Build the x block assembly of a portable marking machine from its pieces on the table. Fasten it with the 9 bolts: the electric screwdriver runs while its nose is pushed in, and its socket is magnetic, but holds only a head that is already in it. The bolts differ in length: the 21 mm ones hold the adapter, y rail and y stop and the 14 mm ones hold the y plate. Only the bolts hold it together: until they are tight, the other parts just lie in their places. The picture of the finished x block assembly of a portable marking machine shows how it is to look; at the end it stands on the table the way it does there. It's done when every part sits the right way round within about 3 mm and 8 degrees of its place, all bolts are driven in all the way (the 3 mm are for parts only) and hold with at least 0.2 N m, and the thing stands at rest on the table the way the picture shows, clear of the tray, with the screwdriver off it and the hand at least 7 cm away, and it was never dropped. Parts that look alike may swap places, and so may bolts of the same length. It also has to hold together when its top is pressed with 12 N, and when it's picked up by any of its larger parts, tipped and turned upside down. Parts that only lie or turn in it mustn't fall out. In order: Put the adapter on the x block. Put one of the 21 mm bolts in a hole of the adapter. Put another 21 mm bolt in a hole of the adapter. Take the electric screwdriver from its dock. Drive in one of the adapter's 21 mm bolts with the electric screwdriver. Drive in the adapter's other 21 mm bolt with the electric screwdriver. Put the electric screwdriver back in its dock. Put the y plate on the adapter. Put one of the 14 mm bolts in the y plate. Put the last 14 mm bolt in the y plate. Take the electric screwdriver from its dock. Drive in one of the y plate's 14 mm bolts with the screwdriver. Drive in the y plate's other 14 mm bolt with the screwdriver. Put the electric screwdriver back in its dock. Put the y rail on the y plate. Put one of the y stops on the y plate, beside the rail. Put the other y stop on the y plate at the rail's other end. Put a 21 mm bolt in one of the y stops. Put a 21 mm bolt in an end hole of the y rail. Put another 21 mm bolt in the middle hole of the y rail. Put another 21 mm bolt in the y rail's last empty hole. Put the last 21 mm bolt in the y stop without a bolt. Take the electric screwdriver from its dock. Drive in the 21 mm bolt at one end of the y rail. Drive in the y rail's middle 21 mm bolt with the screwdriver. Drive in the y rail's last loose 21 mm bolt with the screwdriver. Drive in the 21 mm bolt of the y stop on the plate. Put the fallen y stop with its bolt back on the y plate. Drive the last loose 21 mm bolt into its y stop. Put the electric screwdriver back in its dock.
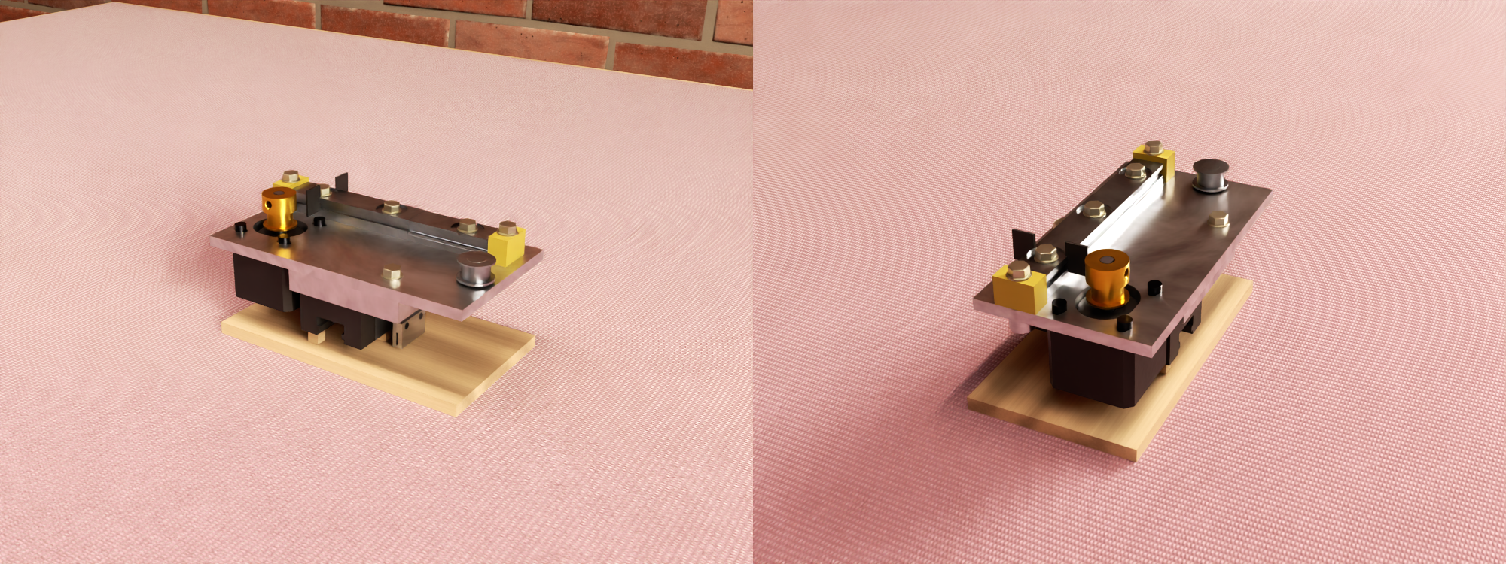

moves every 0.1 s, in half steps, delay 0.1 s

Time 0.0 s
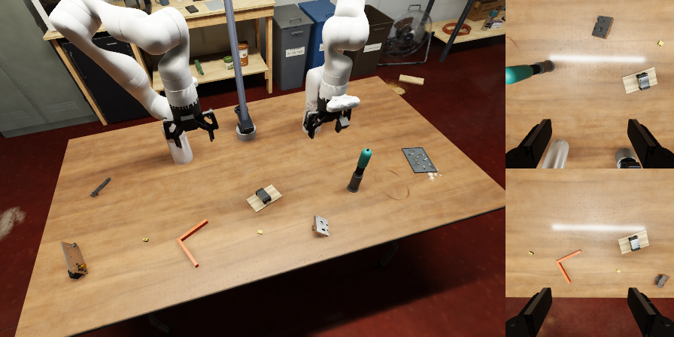C550 R450640391499600500596501527085e383567433 L551657412501600499403500474085e575563486

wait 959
L501504496502496500500
L502510489504492501497
L504520479509484503500
L506526468511474506500
L508538456516466507500
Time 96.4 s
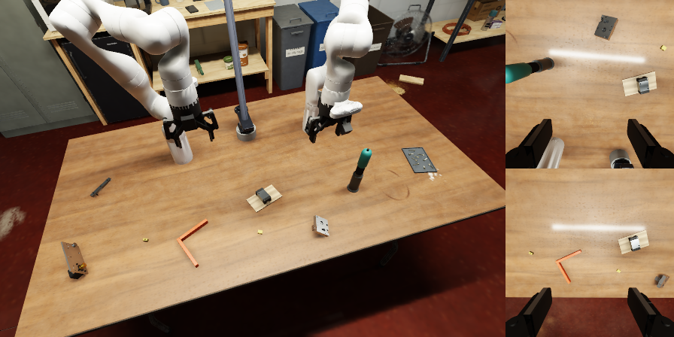C550 R450640391499600500596501527085e383567433 L551660409499600504406500466082e576564481

L510546445518460509500
L512556445518456511500
L517560450517456513500
L513562449515456514500
L515562447515458514500
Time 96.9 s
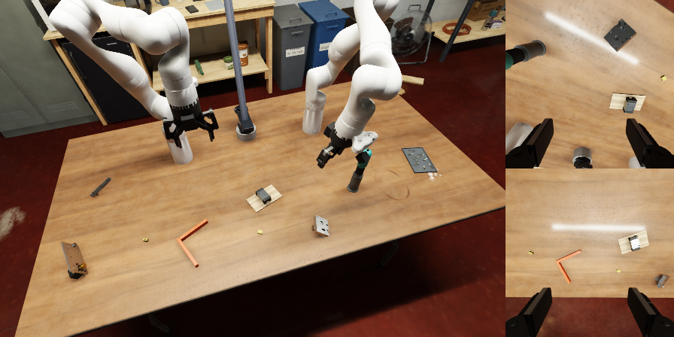C550 R450640391499600500596501527085e383567433 L555673396485598517425500434082e583574459

L512564445513460516500
L512566445511460516500
L511568447509462517500
L512568451507462517500
L512572451505462517500
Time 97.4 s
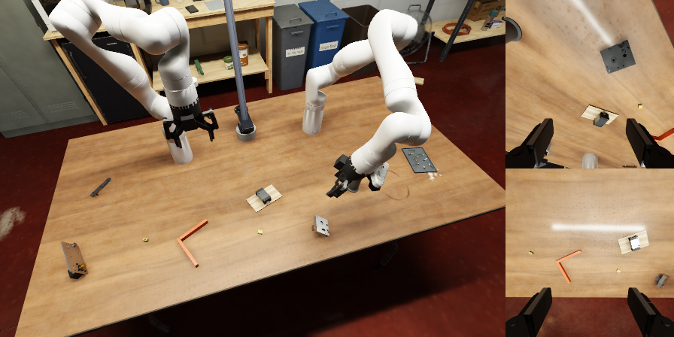C550 R450640391499600500596501527085e383567433 L558691382466592519454501411082e592589442

L508574452505466517500
L509576458505468515500
L508574466502470514500
L501566471500476512500
L493558475499482508500
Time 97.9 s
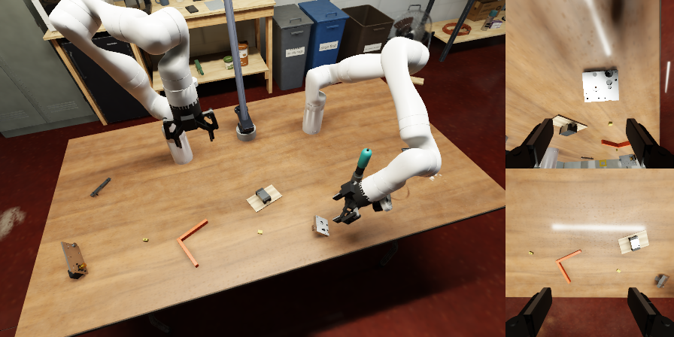C550 R450640391499600500596501527085e383567433 L560710371449585510482501402082e603604433

L491546481499488506500
L492536489498492502500
L493526497
L491514497498498500500
hold
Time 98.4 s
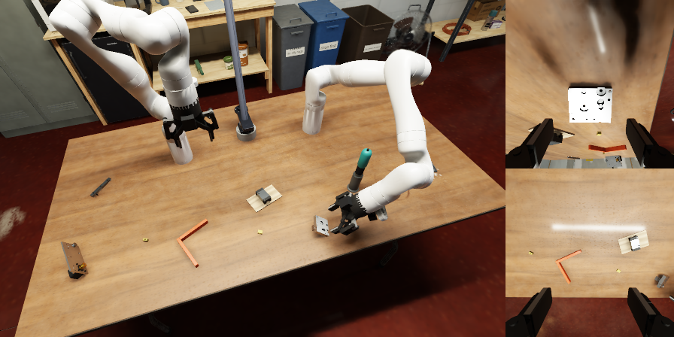C550 R450640391499600500596501527085e383567433 L558720368445583506490500400082e606611430

hold
hold
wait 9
L498502500
L494508501
L491516504
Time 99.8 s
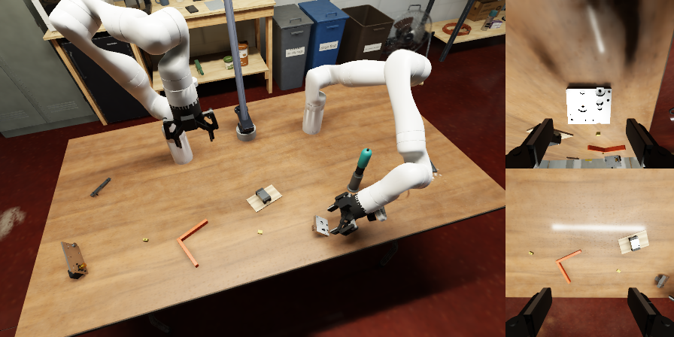C550 R450641391499600500596501527085e383567433 L557721367445583505491500400082e606611430

L484524503
L484528501
L480528504
L484526503
L486520501
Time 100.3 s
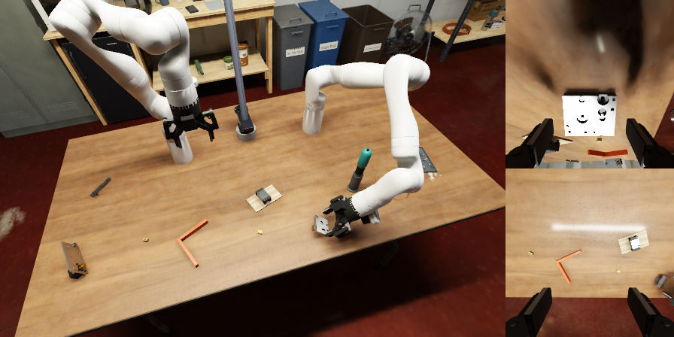C550 R450640391499600500596501527085e383567433 L554727368445583505491500400082e605614428

L490514500
L494508501
L496504501
hold
hold
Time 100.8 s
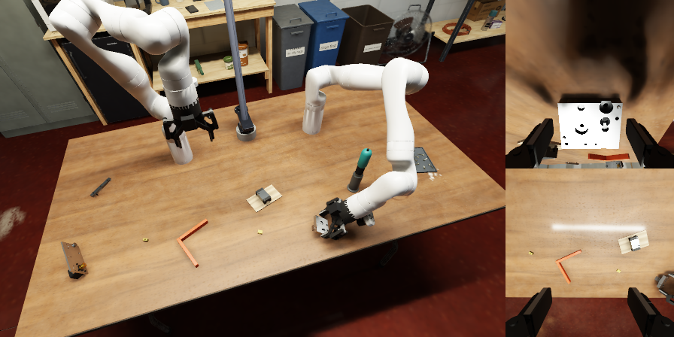C550 R450641391499600500596501527085e383567433 L551730368445583505491500400082e605616426

L500500500500500500460
L502500500500500500460
L502500500500500500460
L500500500500500500460
L498500500500500500490
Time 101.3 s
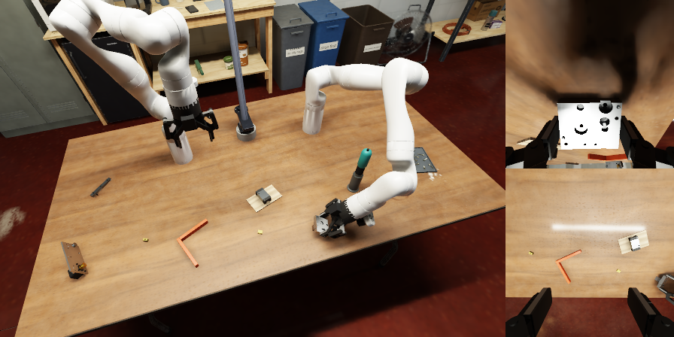C550 R450641391499600500596501527085e383567433 L551730368445583505491500400065e605616426

L500500500500500500490
L500500500500500500490
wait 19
L500498500
L498494500
L498486500
L498474500
L498464500500504500500
L497460505500508498500
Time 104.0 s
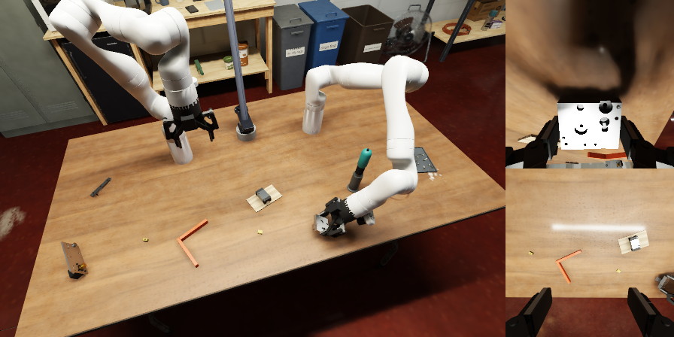C550 R450641391499600500596501527085e383567433 L551728368445583505491500400066e604614427

L491460508499514496500
L484468511501520494500
L480474514501528494500e461490489
L477478516499532492500
L477484518497536492500
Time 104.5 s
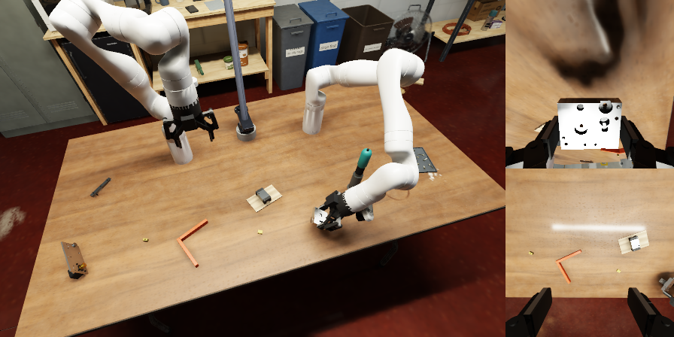C550 R450641391499600500596501527085e383567433 L548719371449585513476500403066e598609427

L475488521497536492500
L476488523497536492500
L476486523497536492500
L476488523497536492500
L475490521495536493500
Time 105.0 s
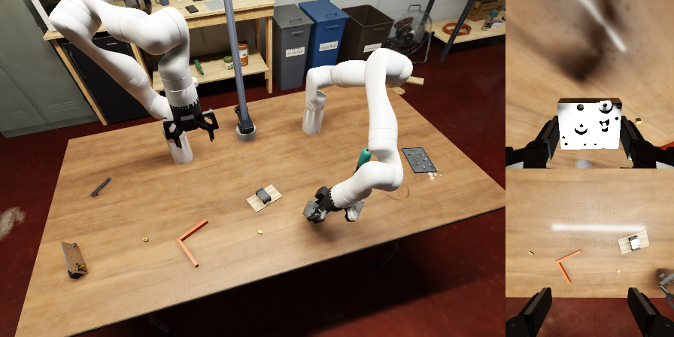C550 R450641391499600500596501527085e383567433 L542715376461589524446499416066e589608425

L477490518495536493500
L477490518495536493500
L477492520495536493500
L475492519493536495500
L475492517493536495500
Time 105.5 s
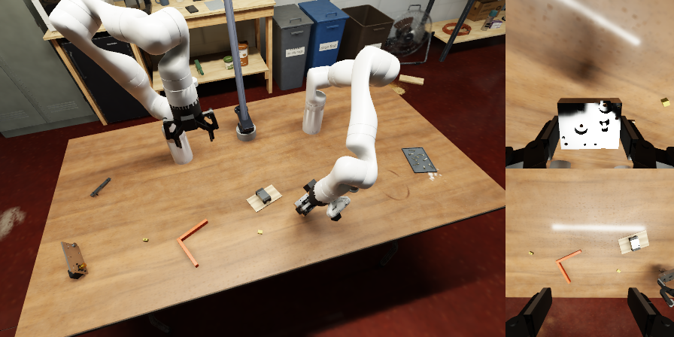C550 R450641391499600500596501527085e383567433 L536713381476592530421500438066e579605424

L475492519493536495500
L475492521491536496500
L477494520491536496500
L475496519491536497500
L475494519491536497500
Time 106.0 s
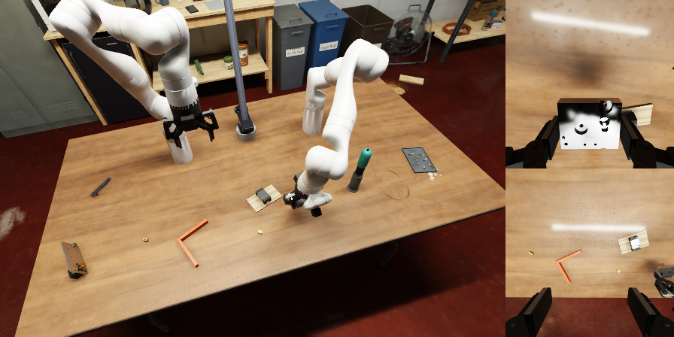C550 R450641391499600500596501527085e383567433 L529711386490595529405500467066e571601426

L475494519491536497500
L477496516492536499500
L475496517492536499500
L475500517492536499500
L471502517492536501500
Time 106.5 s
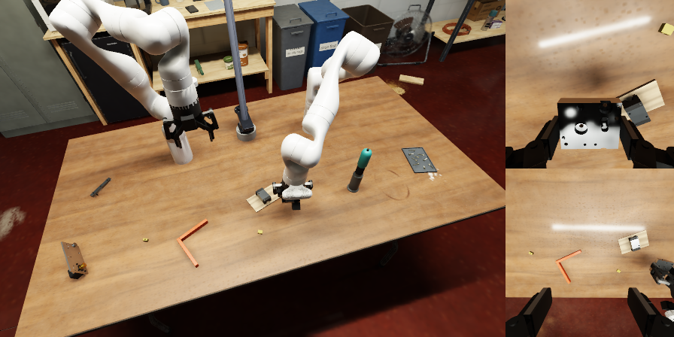C550 R450641391499600500596501527085e383567433 L523710390500597523400500500066e566597429

L475500519490536502500
L477498518490534502500
L473500519492536501500
L473502519492536503500
L475502519492536503500
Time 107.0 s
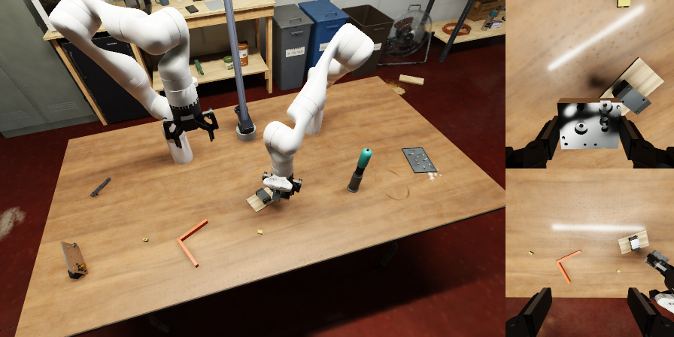C550 R450641391499600500596501527085e383567433 L515710395505599514406500533066e562594431

L475502519493534505500e491484516
L475504521493536505500
L475504521491536506500
L473504519493536505500
L473506519495534505500e511506494
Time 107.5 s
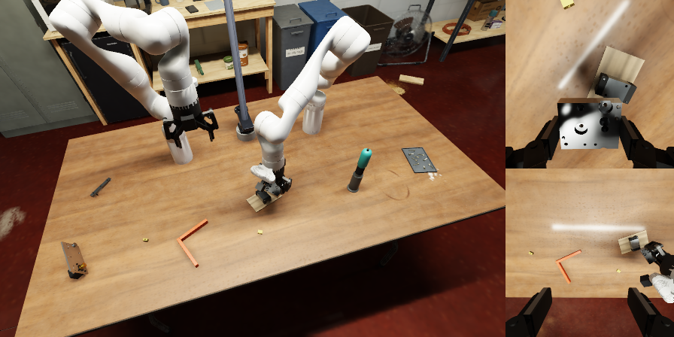C550 R450641391499600500596501527085e383567433 L508712400504600505422500562066e560590435

L475508517495530505500e521514484
L480514516495526505500e523518482
L486520511497520505500
L491526508499514504500e509520482
L495528505498508502500
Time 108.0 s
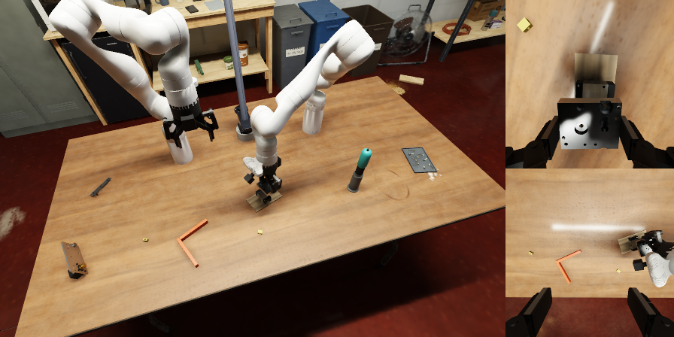C550 R450641391499600500596501527085e383567433 L502715404500600500441500581066e563593432

L496528503
L498526500
L500522500
L502512500
L502508500
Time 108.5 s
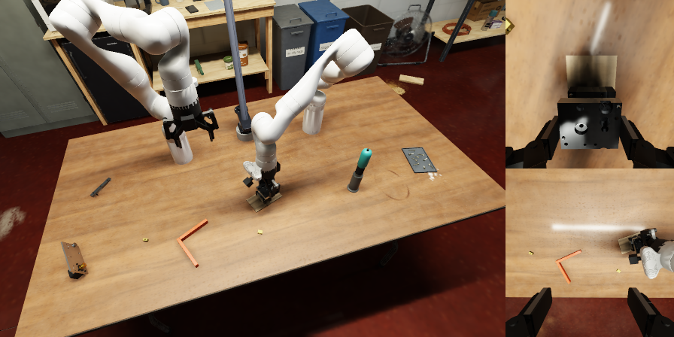C550 R450640391499600500596501527085e383567433 L501722405499600499444500583066e563597429

hold
L500500500
hold
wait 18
L498500498
L498502498
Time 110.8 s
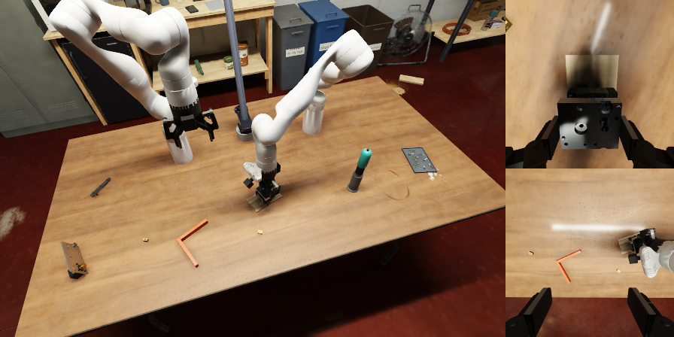C550 R450641391499600500596501527085e383567433 L502723405499600499444500583066e563598428

L496504499
L496504499500502500500
L496506499
L498506498
L500506500
